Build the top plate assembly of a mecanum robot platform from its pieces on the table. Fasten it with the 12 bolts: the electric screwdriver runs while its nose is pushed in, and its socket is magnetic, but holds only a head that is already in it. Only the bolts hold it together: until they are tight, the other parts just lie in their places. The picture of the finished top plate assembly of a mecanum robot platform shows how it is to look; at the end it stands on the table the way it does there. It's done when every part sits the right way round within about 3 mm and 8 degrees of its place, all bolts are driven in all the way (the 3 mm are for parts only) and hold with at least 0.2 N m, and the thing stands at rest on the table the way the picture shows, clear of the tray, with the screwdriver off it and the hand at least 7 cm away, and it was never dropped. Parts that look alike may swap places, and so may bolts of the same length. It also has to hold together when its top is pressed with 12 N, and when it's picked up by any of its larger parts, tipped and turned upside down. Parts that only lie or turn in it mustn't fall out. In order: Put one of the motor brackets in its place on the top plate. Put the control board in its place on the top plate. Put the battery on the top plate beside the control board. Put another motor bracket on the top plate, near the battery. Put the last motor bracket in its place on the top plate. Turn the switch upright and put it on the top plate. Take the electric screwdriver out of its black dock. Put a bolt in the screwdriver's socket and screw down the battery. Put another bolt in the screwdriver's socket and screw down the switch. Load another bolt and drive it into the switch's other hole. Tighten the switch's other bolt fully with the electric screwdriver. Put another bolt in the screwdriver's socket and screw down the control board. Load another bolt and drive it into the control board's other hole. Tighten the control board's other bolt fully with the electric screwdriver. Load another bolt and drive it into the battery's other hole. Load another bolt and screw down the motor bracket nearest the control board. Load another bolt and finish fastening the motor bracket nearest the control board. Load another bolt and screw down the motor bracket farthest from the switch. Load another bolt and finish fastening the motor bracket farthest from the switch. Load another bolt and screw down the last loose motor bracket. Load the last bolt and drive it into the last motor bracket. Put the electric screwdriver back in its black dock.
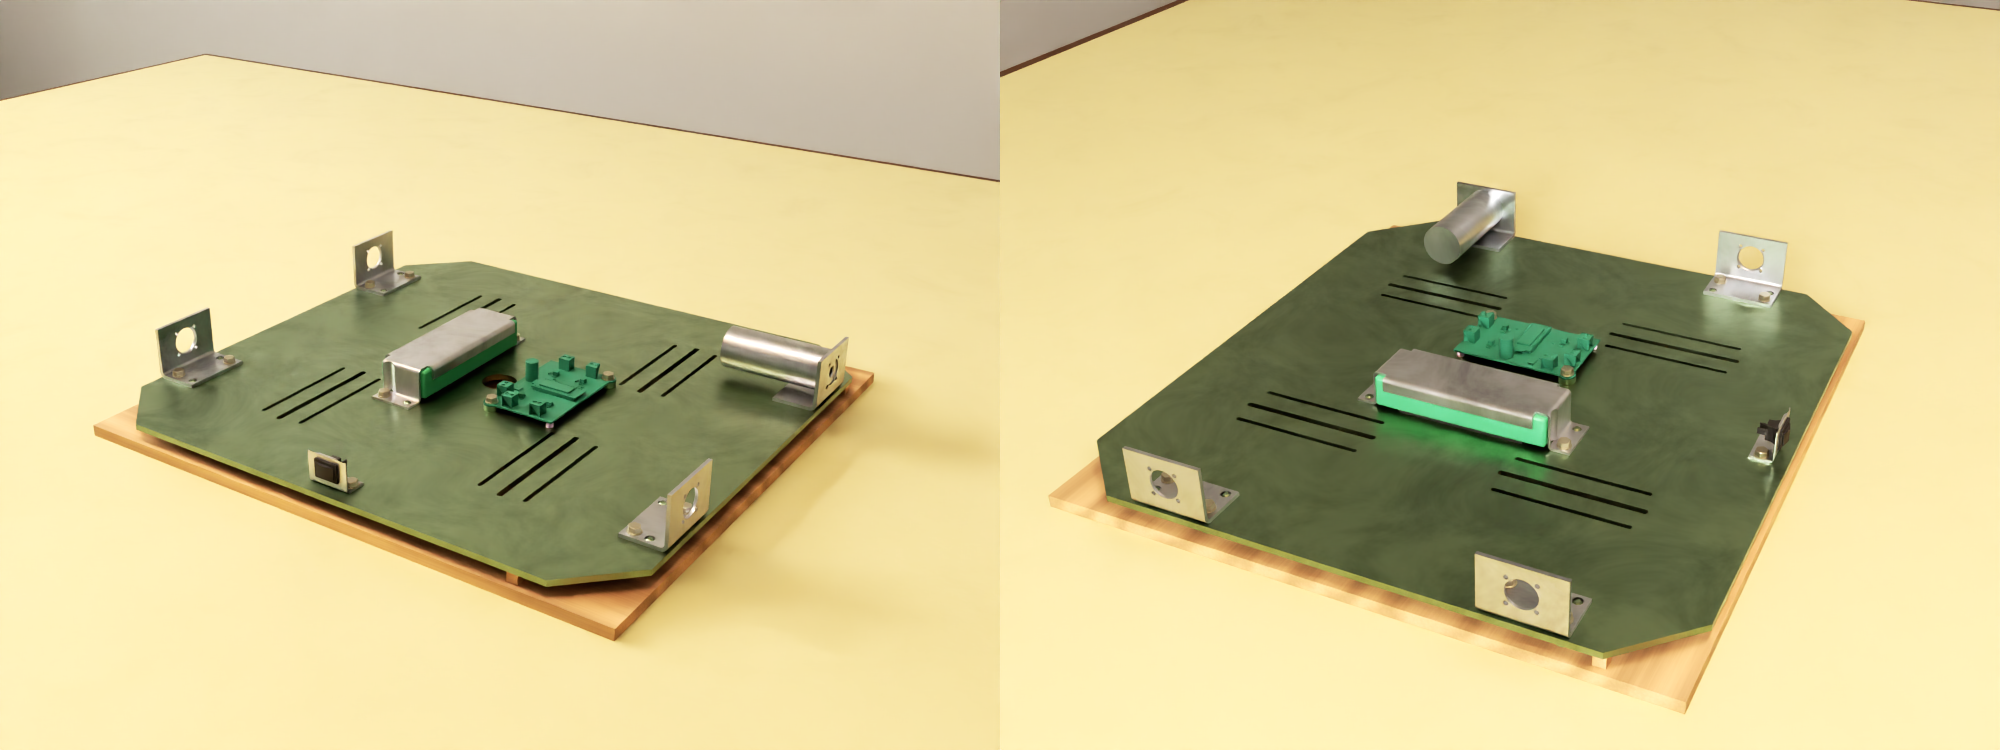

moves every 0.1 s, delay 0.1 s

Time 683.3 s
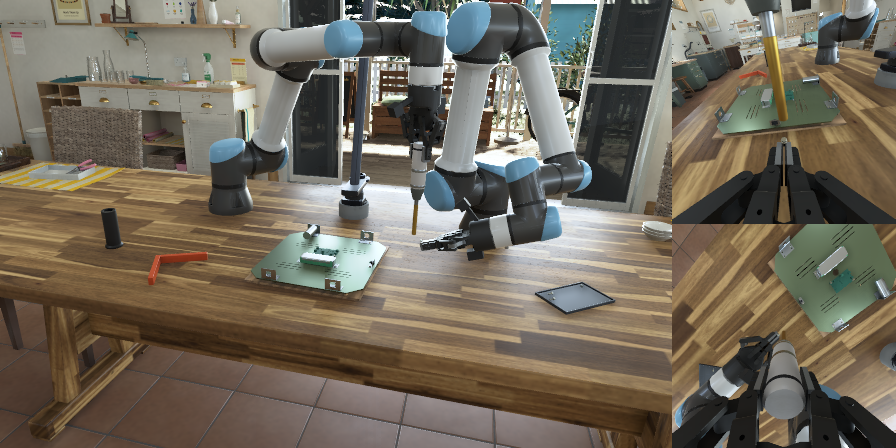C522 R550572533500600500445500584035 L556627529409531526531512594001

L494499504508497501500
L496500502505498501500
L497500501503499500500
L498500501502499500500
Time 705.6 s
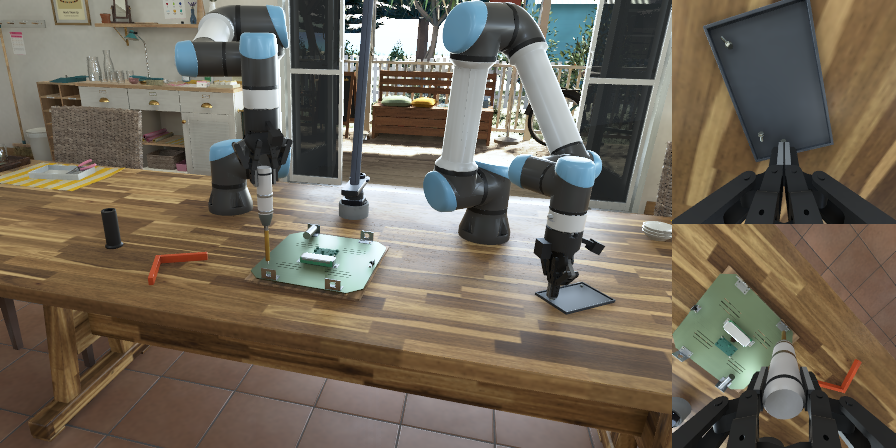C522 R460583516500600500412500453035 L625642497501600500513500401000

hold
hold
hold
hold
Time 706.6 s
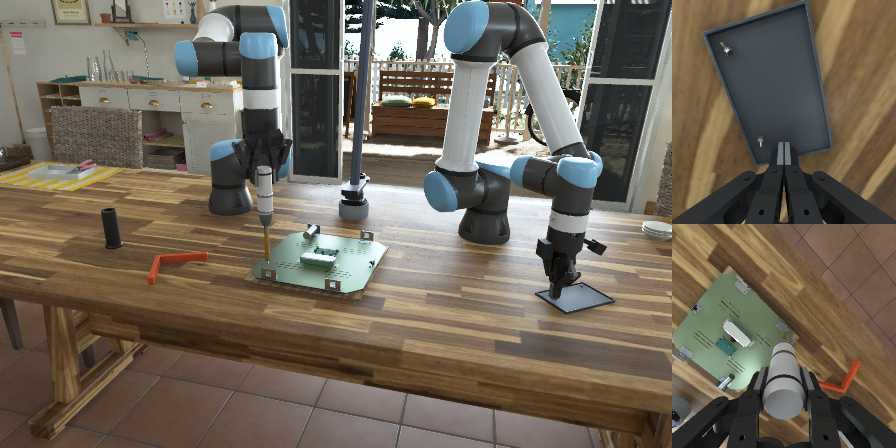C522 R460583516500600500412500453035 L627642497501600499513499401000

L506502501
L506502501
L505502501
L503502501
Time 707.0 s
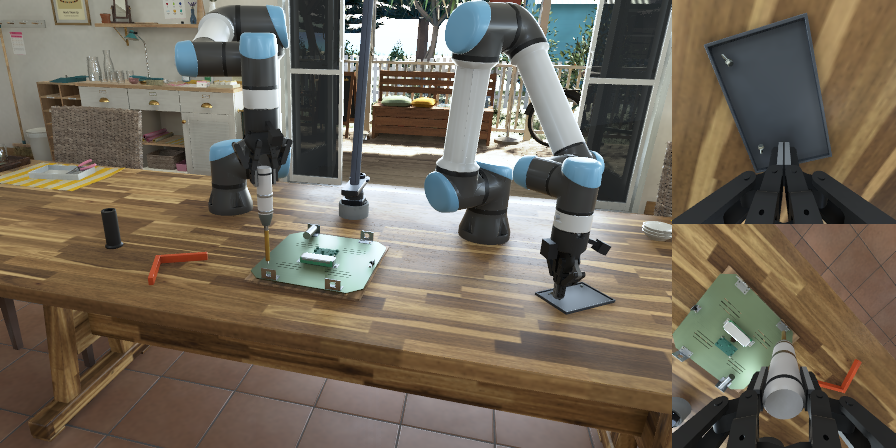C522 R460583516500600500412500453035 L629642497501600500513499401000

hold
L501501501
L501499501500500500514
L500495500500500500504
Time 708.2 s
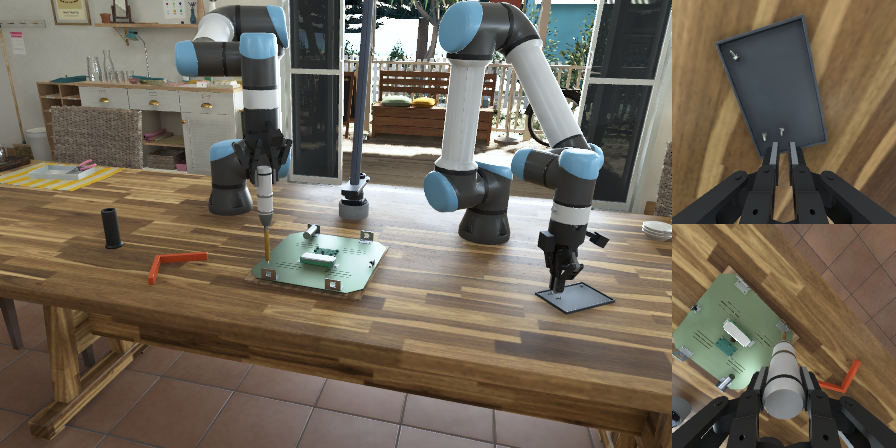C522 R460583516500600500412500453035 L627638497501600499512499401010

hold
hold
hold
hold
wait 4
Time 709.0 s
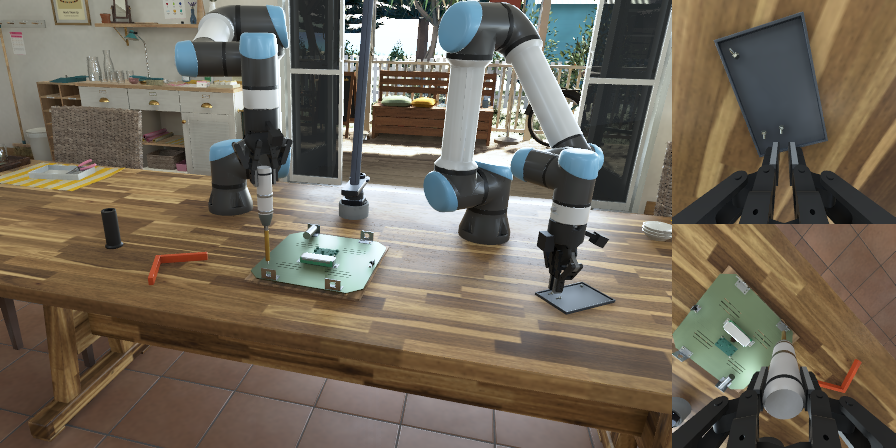C522 R460583516500600500412500453035 L627638497501600499512499401010

hold
hold
hold
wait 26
R499501501 L500502501500501500503
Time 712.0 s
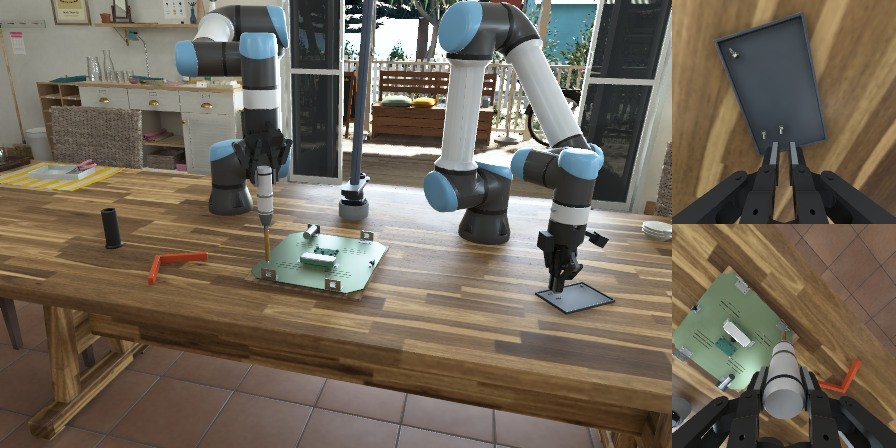C522 R460583516500600500412500453035 L627638497501600499512499401010

R497506504 L502508502500502500503
R496510506 L502512503500502500495
R497510504 L501511503500502500500
R499507501 L501507501
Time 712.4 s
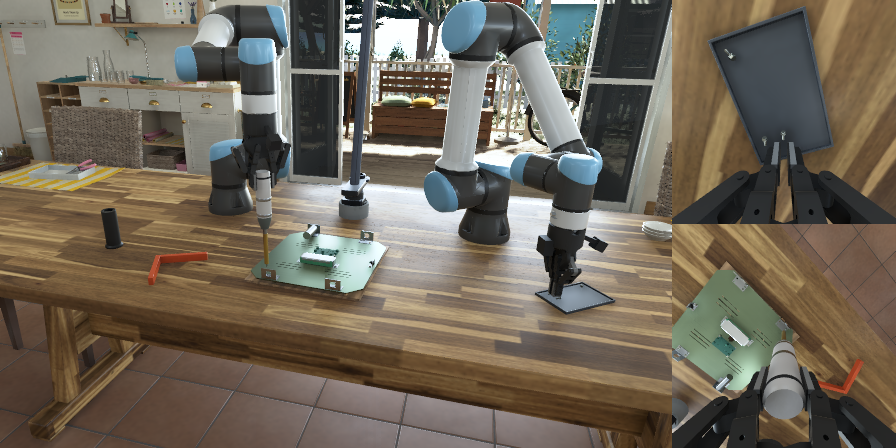C522 R459586518500600499412500453035 L627641498501600500510500401006

R500505500 L502505500
R501504500 L501504500
R500504500 L500504501
R500503500 L500504500
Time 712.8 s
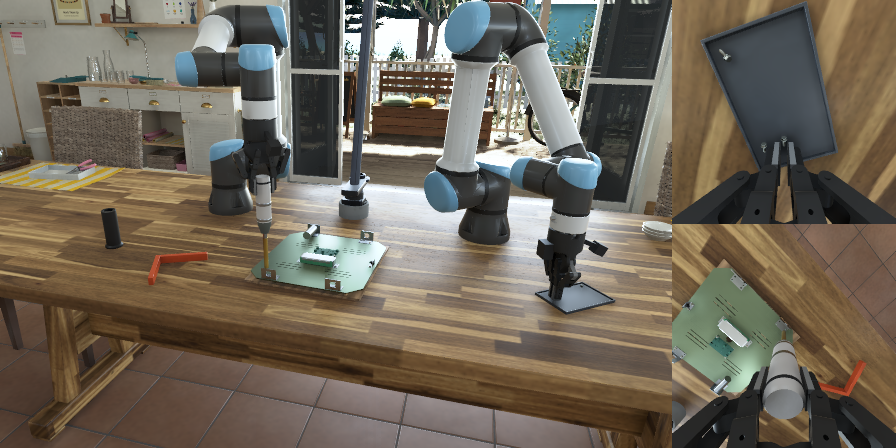C522 R459589518500600500412500453035 L628643498501600499509499400006

R500502500 L501502500
R500502500
R500502500
R500501500
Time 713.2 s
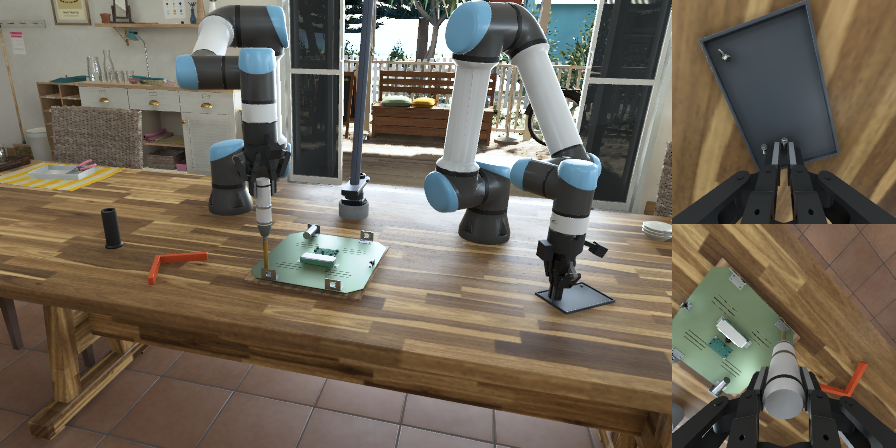C522 R459590518500600500412500453035 L628644498501600499509499400006

R500500500
R500501501
R500501501
R500501500
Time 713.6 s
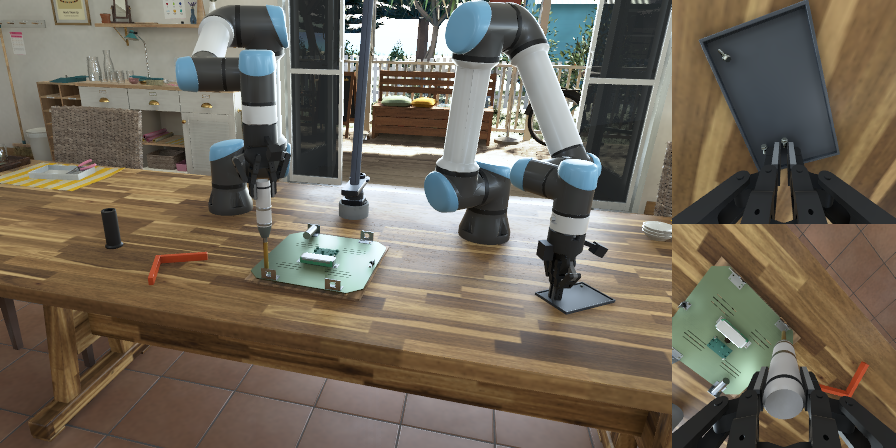C522 R459592518500600500412500453035 L628644498501600499509499400006

hold
hold
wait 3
R500500500
R500503500
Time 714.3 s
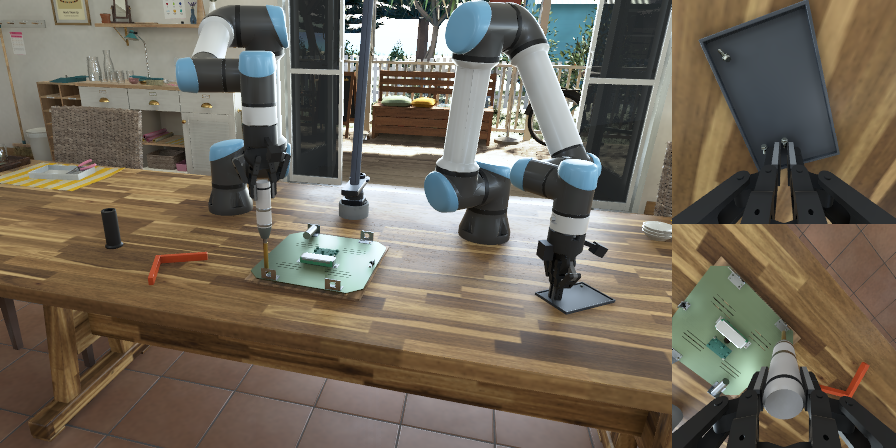C522 R459592518500600500412500453035 L628644498501600499509499400006

R500505500
R500506501
hold
R500504502
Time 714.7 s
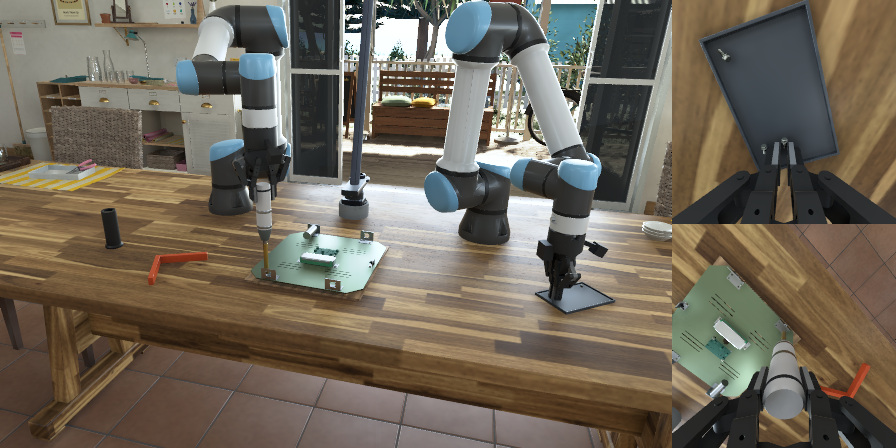C522 R459593518500600499412499453035 L628644498501600499509499400006

R500504502
R500505502
R499505501
hold
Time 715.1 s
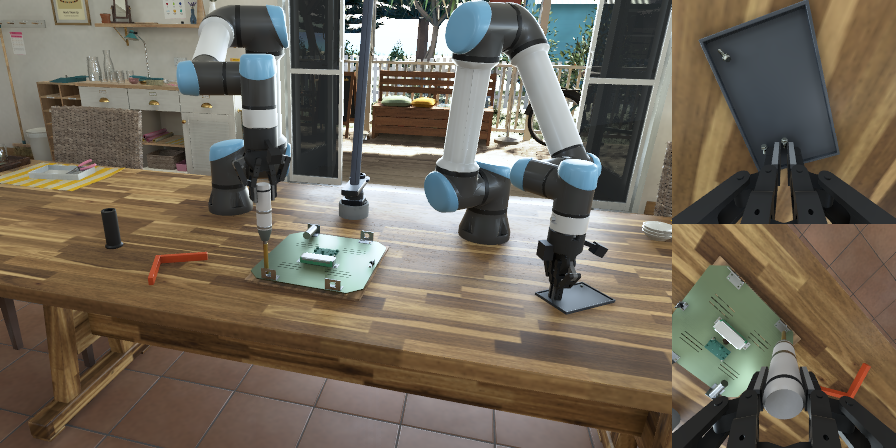C522 R459593519500600499412499453035 L628644498501600499509499400006

R499505500
hold
hold
R500505500
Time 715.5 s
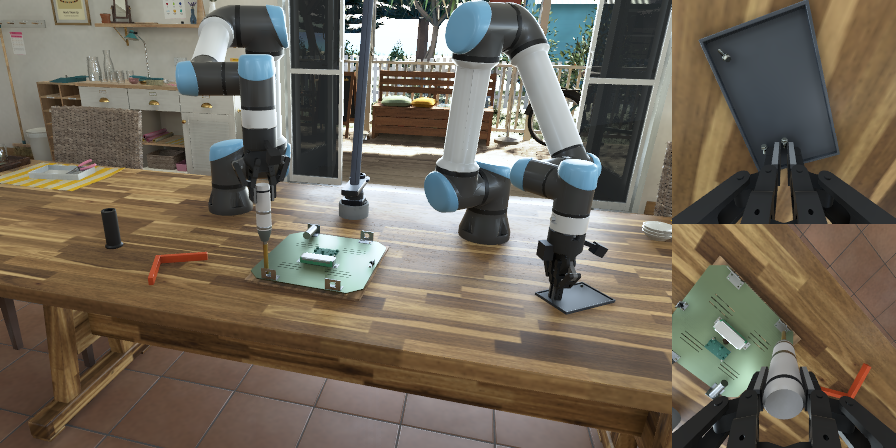C522 R459594518500600499412500453035 L628644498501600499509499400006

hold
R501505501
hold
R500505501
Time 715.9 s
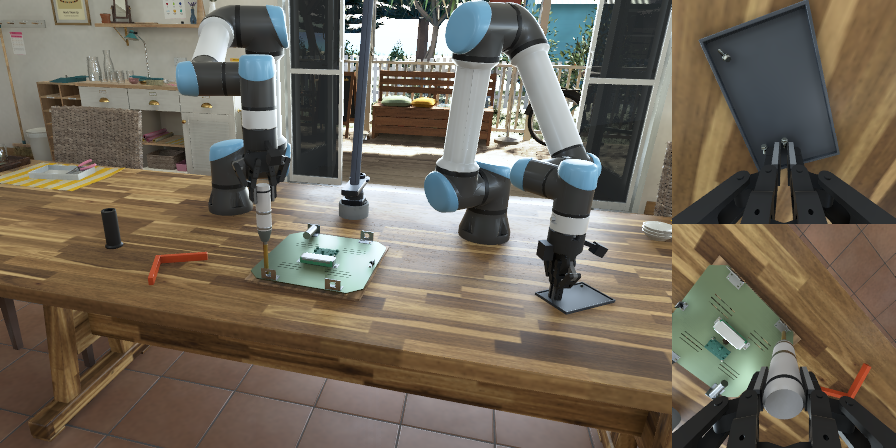C522 R459594518500600499412499453035 L628644498501600499509499400006

R499505501
hold
hold
R500505501
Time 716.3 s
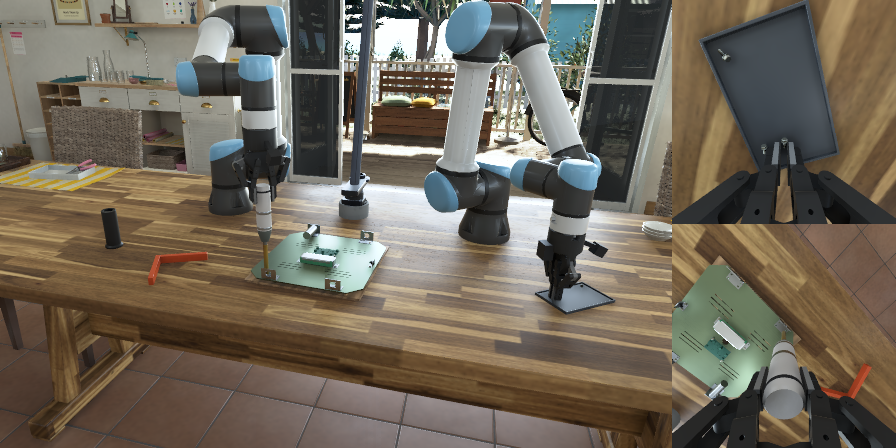C522 R459594518500600499412500453035 L628644498501600499509499400006

hold
R500506501
hold
R500505501
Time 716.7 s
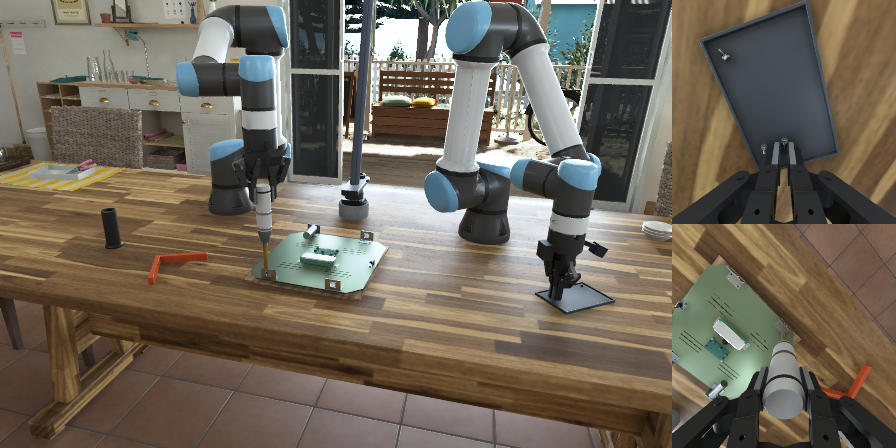C522 R459594518500600499412499453035 L628644498501600499509499400006

hold
hold
hold
R500505501
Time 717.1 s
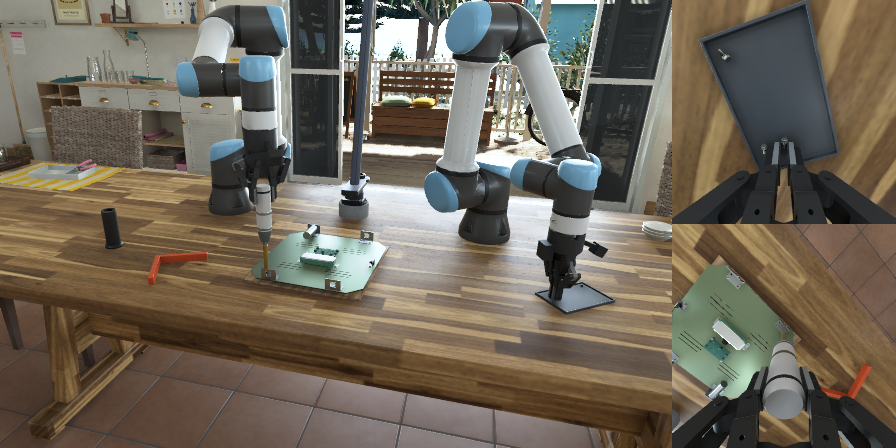C522 R459594518500600499412499453035 L628644498501600499509499400006

hold
R500505501
hold
hold
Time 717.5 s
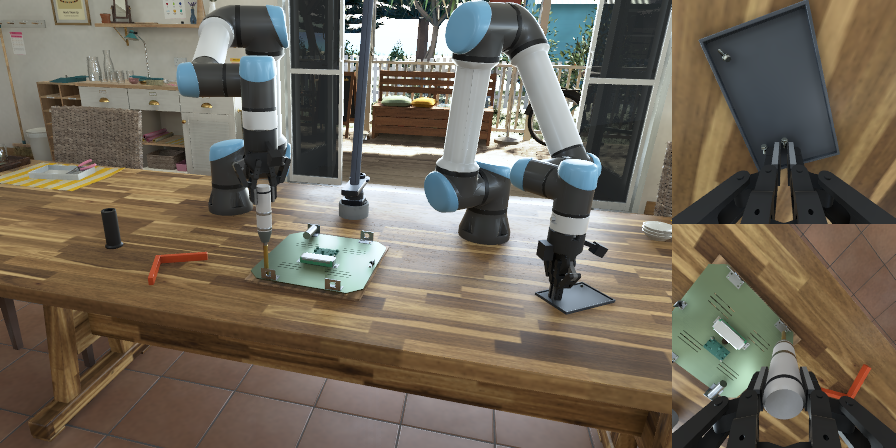C522 R459594518500600499412499452035 L628644498501600499509499400006

R499506501
hold
hold
R500505501
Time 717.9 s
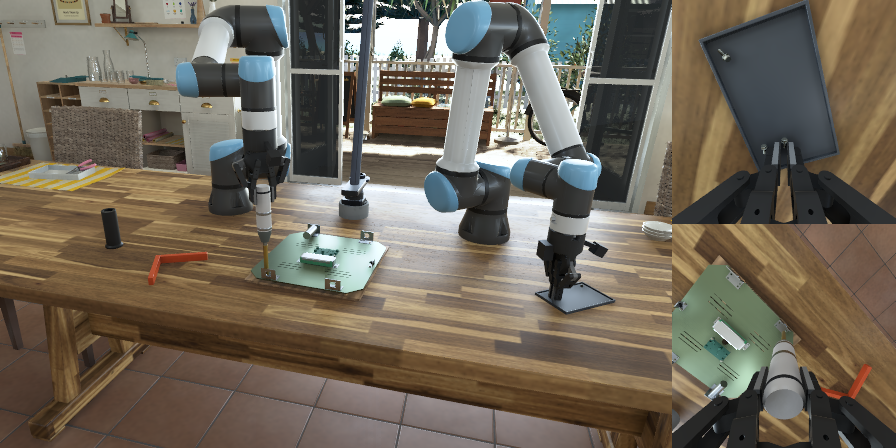C522 R459594518500600499412499453035 L628644498501600499509499400006

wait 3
L500501500500500500493
hold
R500503501
R500502501
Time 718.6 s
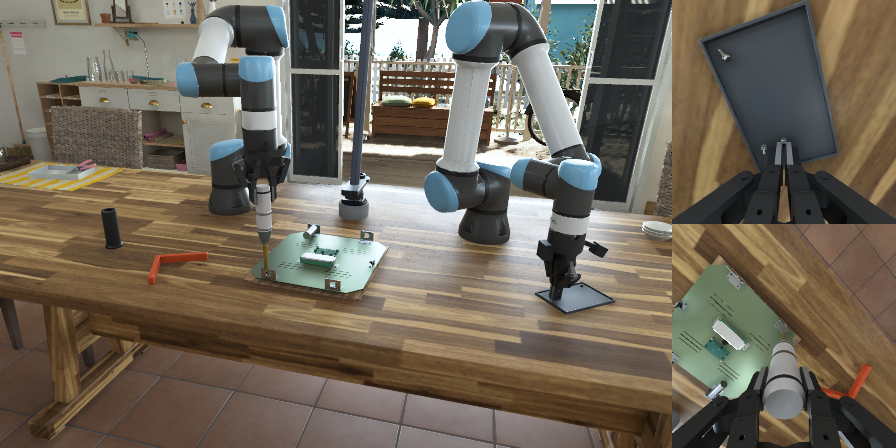C522 R459594518500600499412499453035 L628644498500600499509499400001

R500501500
R500500500
R500499500
L500499500
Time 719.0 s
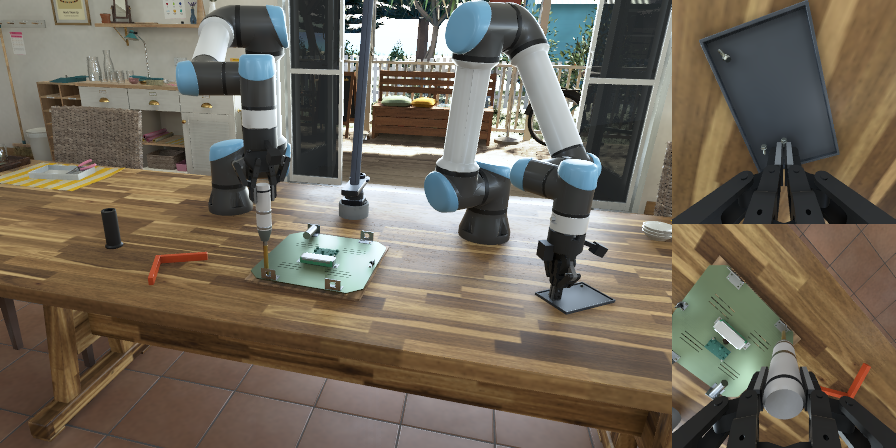C522 R459593518500600499412500453035 L628644498501600499509499400001

L500497500
L500495500
L500494500
L500495500
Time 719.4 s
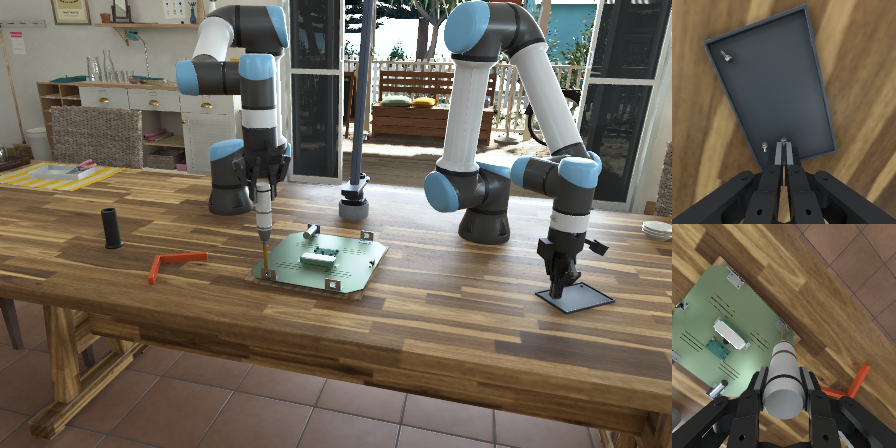C522 R459593518500600499412500453035 L628642498501600499509499400001

hold
hold
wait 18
L500499500
R500498500 L499492500500499500500
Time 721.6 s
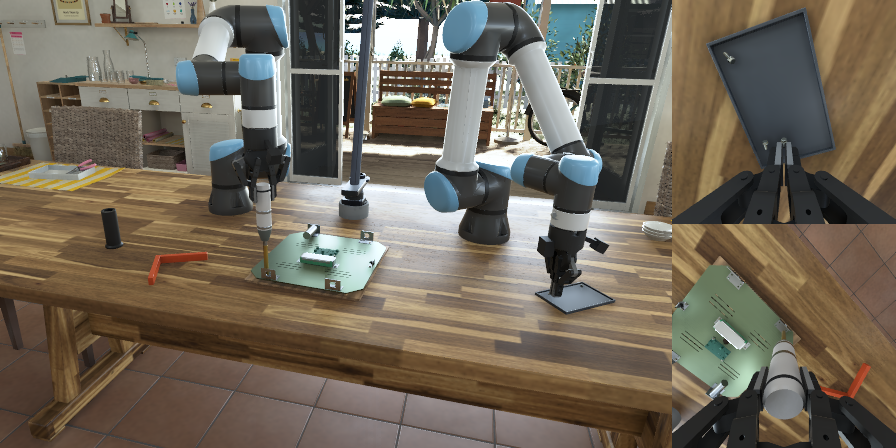C522 R459593518500600499412499453035 L628641498501600499509499400001

R500495500 L497484501501498501500
R500487500 L492486503504494505500
R501477500 L486493506506489508500
R515474501 L482498509508486510500
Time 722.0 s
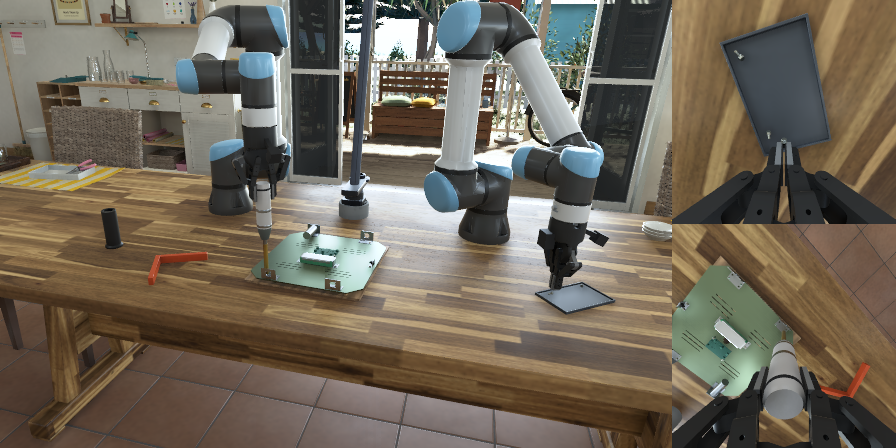C522 R459590518500600500412500453035 L625636499496600503516503401001

R531477504 L482498509508485509500
R543482506 L481498509509485510500
R546488506 L481498508509486509500
R548490507 L482498508510486509500
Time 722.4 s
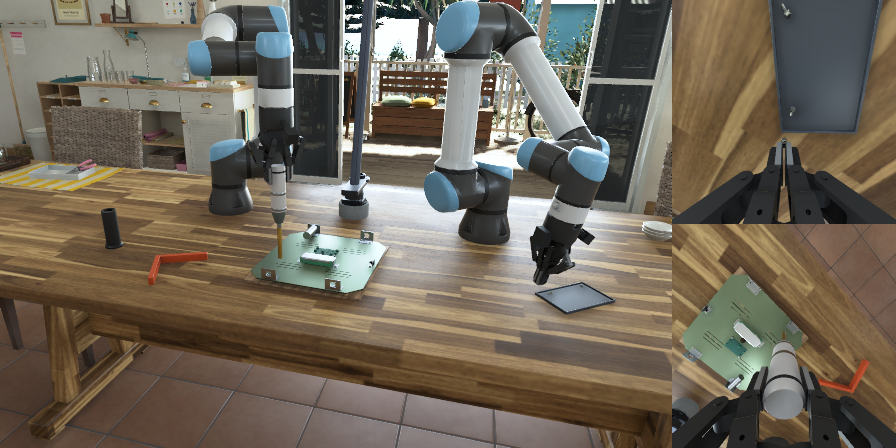C522 R470582520499600499412499453035 L618636503483598510533516407001

R547489508 L482498508510486508500
R547489509 L483498508510485508500
R547490508 L483498508511485507500
R546491507 L483498508511486507500
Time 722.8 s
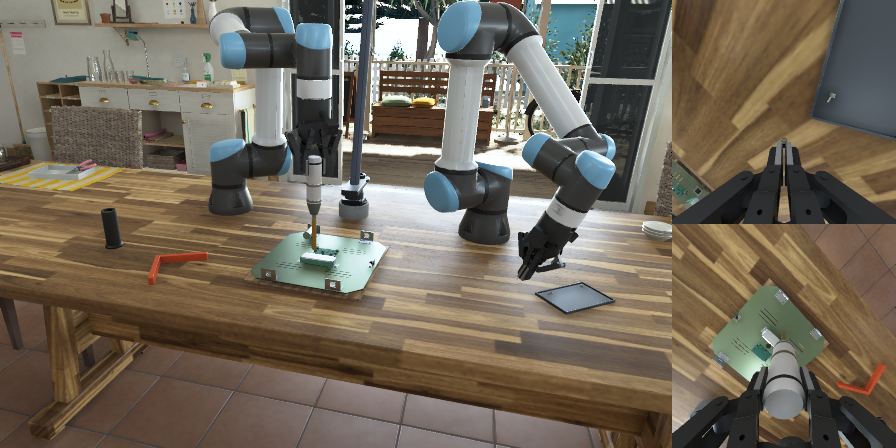C522 R493577524499600499412499453035 L610635506467592520552535422001

R547490507 L483498508512487507500
R548489507500501500500 L483498508512486507500
R545490507 L483498507512487506500
R545491508 L483498507513487505500
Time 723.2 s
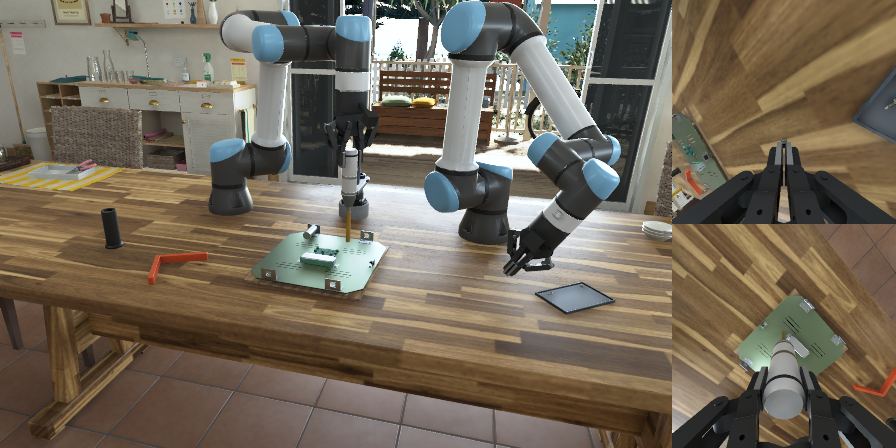C522 R511574527499600499412499453035 L603634510456586526561550439001

R546490507 L484499508513487505500
R548490507 L484499508513487505500
R547491506 L484498507514487505500
R544492506 L483498507514488504500
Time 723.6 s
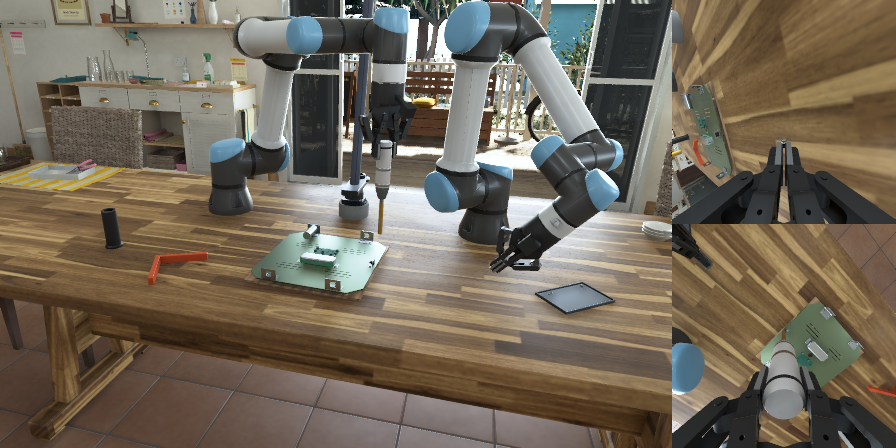C522 R531570530499600499411499454035 L596633513444577532566564462001

R538492505500501499500 L484498507514488504500
R527497504 L485498508514488503500
R516505503 L485498508515489503500
R507508501 L484498508515489503500
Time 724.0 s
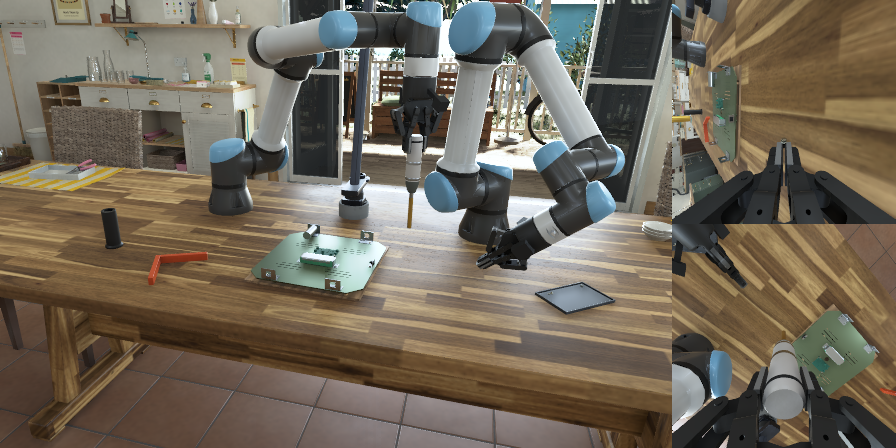C522 R547567533499600499411499454035 L589632516434566536567573489001

R502507499 L485498507515489503500
R500505499 L485498507515489503500
R500503500 L485499507515490503500
L484499506516490502500
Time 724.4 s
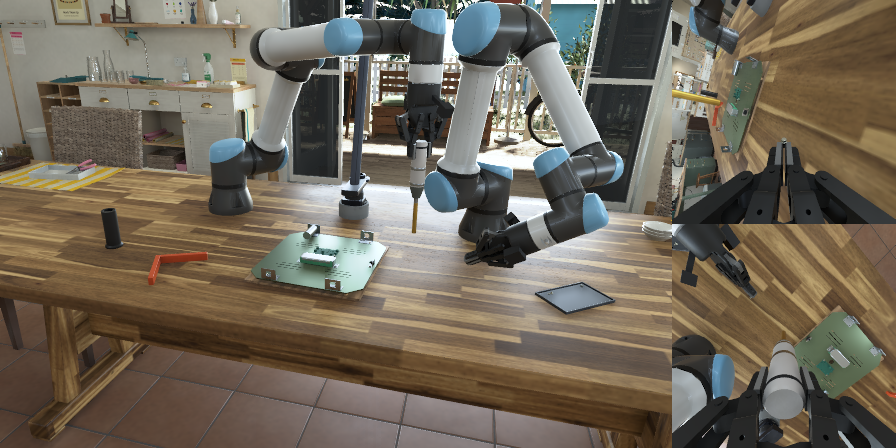C522 R549571533500600499411499454035 L582632519426555538564575517001

R500499500 L484498506517490502500
L485497506516490502500
L485497506516491502500
L486497506516491502500
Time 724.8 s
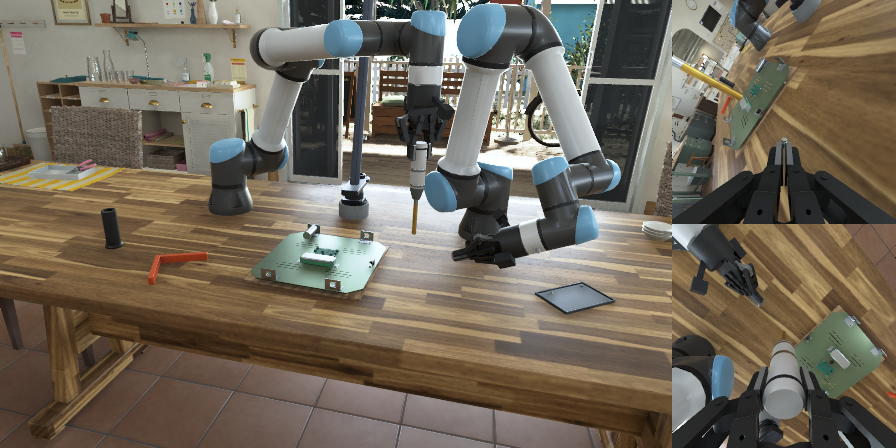C522 R549571533500600499411499454035 L575631522418543538557569544001

L486498507517491502500
L486498507517491501500
L486498507517492501500
L485497506517493501500
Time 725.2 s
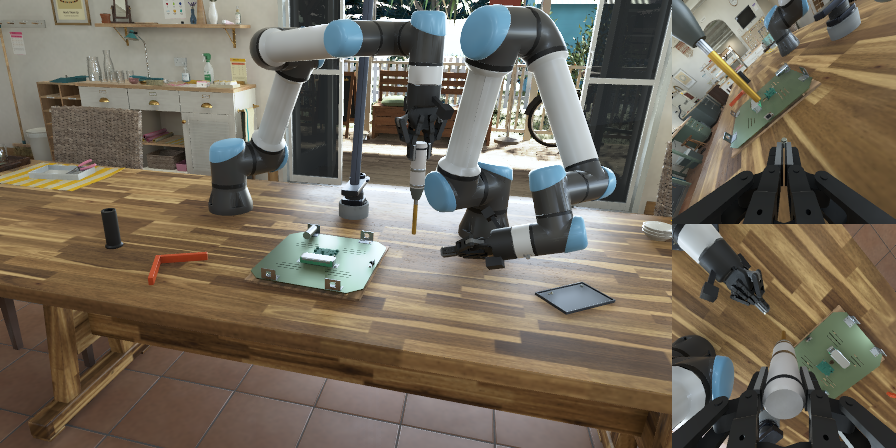C522 R549571533500600499411499454035 L569630525413532537548556567001

L485497505517493502500
L485497505517493501500
L486498506518493501500
L486498506518493501500
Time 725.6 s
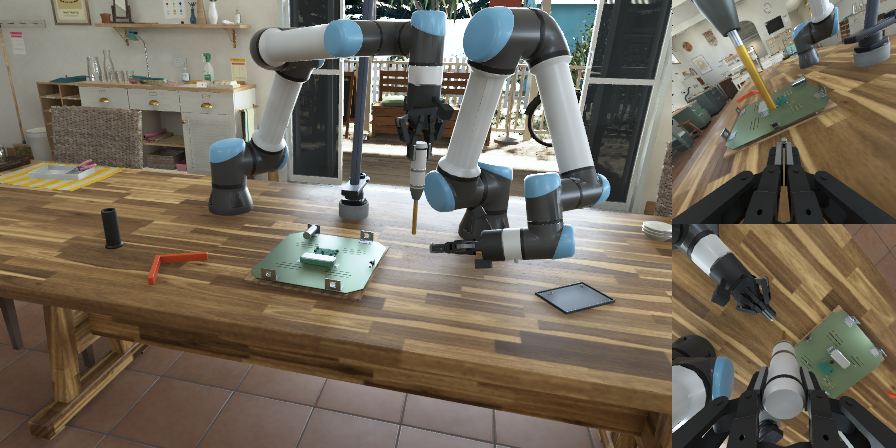C522 R549571533500600499411499454035 L562629527408521534540538584001

L486498506517493501500
L487498506516494501500
L488498505515495501500
L491499504512496501500
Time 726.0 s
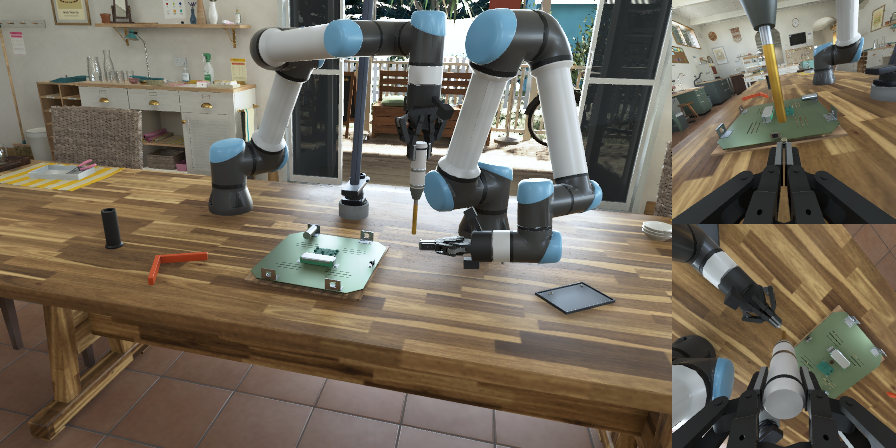C522 R549571533500600499411499454035 L555628530405510529530512595001

L494499503508497500500
L497499502505498500500
L498499501503499500500
L499500501
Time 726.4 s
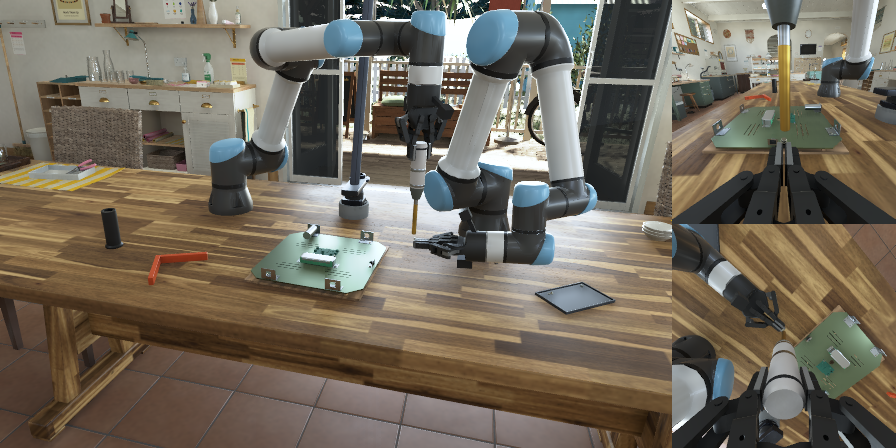C522 R549571533500600499411499454035 L553627531404507526526502597001

L499500501501500500500
hold
hold
hold
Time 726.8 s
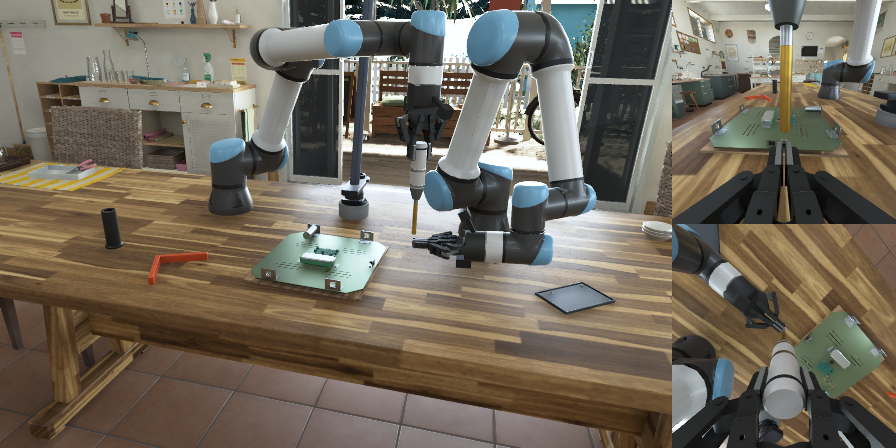C522 R549571533500600499411499454035 L552627531404506526526500597001

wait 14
R499501500
R498504500
R498504500
R499503500
hold
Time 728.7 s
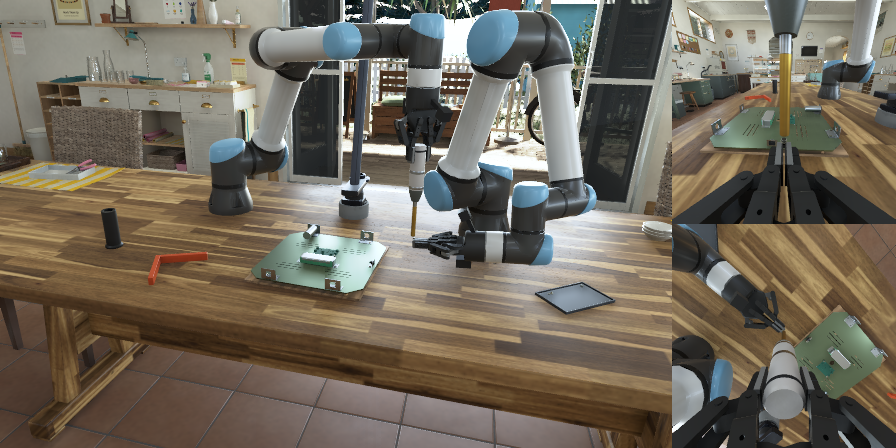C522 R549573533500600499411499454035 L552627531404506526526500597001

R500500500
R501500500
R502501500
R502501499
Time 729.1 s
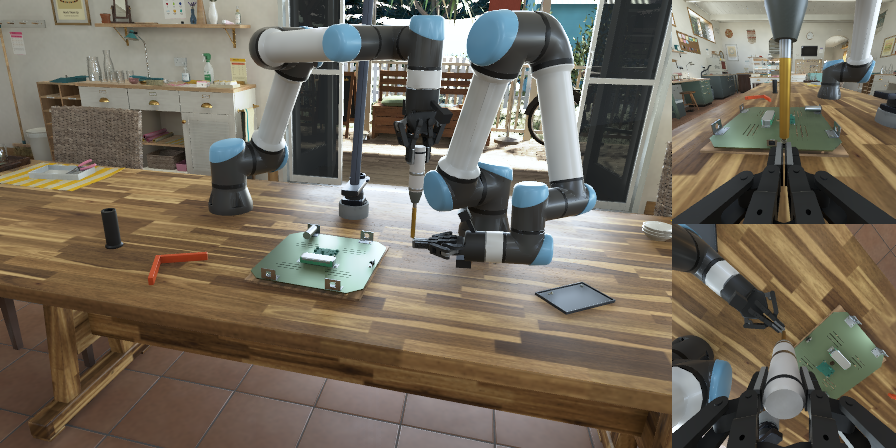C522 R549574533500600499411499454035 L552627531404507526526500597001

R502501499
R502500500
R502500500
hold
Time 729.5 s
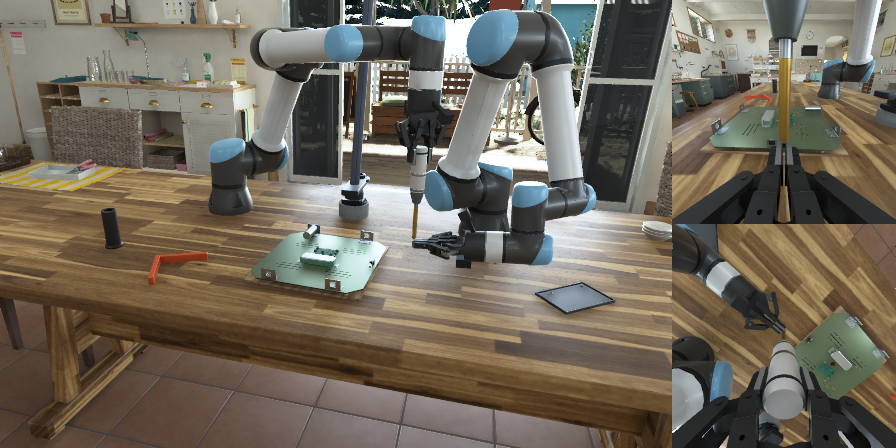C522 R550574533499600499411499454035 L552627531404507526526500597001

hold
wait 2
L500499500
L500499500500500501500
R500500500500503499500
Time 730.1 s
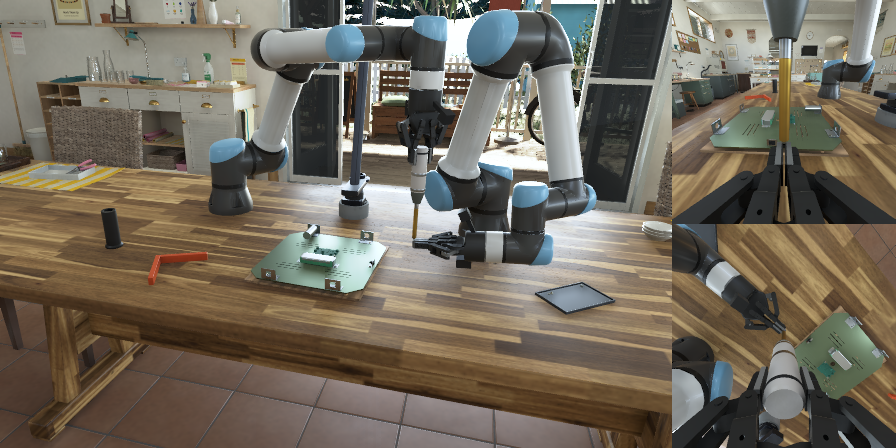C522 R550574533499600499411499454035 L553627531404507526526500597001

R500500500500508499500
R501500500500513499500
R501500500500517500500
R500500500500518500500
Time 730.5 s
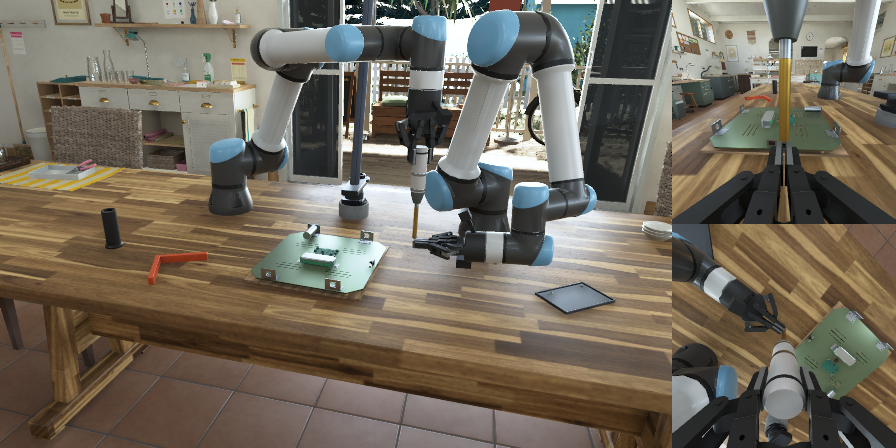C522 R550574533499600499407499465035 L553627531404506526526500597001

R500500500500518499500
R500500500500518499500
R501499501500518500500
R501499501500519500500
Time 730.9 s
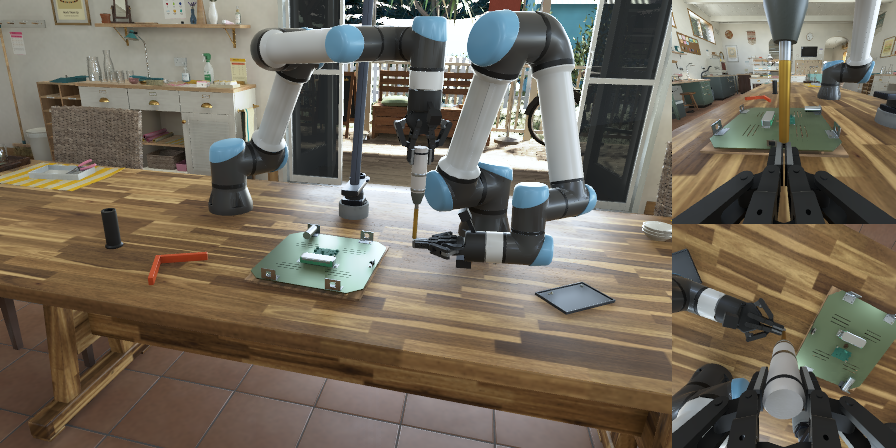C522 R550574533499600499400499491035 L553627531404506526526500597001

R500499500500519500500
R500499500500519499500
R500499500500519499500
R501499500500519500500
